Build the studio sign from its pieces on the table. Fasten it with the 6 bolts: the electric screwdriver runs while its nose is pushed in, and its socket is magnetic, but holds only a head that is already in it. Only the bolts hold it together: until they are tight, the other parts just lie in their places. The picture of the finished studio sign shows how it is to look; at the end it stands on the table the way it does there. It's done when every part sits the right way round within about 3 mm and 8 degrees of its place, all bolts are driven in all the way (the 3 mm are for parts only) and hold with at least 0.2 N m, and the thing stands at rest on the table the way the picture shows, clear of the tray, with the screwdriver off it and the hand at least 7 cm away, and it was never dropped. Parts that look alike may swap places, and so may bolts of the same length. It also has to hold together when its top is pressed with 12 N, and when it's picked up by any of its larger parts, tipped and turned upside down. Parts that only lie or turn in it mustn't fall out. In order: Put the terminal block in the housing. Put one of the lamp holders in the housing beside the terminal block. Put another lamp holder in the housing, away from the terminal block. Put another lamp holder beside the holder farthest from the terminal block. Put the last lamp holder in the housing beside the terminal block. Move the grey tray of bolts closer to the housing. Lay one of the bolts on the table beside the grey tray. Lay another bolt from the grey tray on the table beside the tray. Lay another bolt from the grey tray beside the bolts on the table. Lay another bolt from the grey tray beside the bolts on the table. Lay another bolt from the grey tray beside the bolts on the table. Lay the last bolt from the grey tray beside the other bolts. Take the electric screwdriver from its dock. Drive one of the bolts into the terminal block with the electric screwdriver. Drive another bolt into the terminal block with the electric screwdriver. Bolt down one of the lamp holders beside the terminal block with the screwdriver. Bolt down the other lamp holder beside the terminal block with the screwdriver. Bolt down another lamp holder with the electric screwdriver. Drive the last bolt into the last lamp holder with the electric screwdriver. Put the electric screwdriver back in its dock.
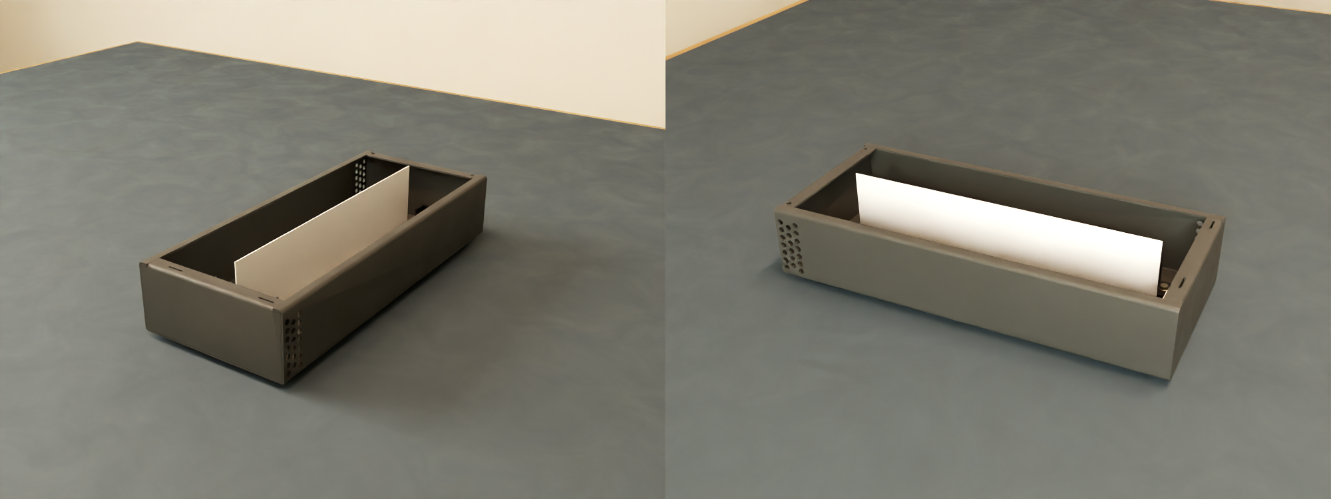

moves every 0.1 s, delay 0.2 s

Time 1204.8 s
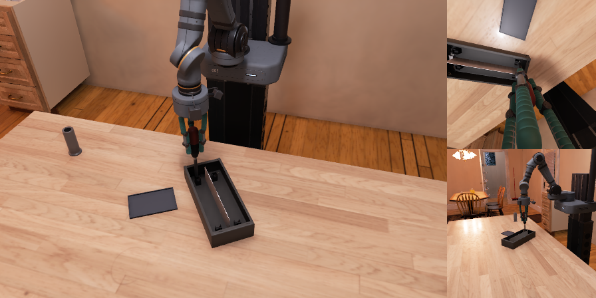C540 R477679471500600498404500527031e490555503

R499495499
R500498500
hold
hold
hold
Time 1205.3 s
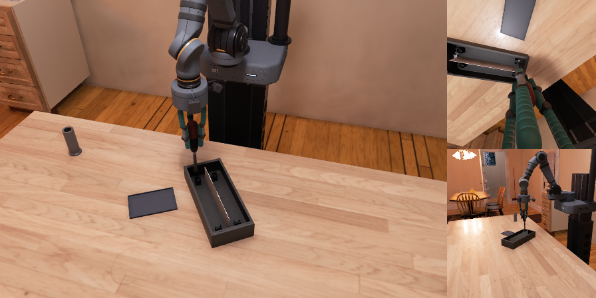C540 R476676471500600499404501527031e490555505

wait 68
R500498500
R500495500
R499491500
R498483500
R495476500
R488473503
